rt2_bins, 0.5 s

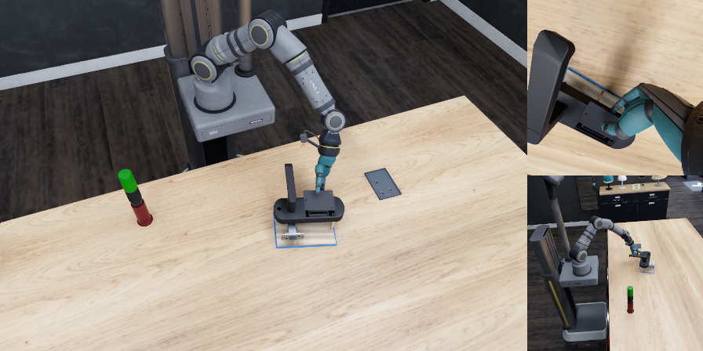R 545 176 846, 80 -52 -28, -20 20 -96, 10, tips 13 23 104, 13 56 105, 6 36 57. Base. Camera 1124 -217 1789, -58 22 -79, 35 94 0

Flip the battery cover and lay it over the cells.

0 122 130 128 128 128 128 218 128 128 128 128 128 128 128 128 130 128 128 128
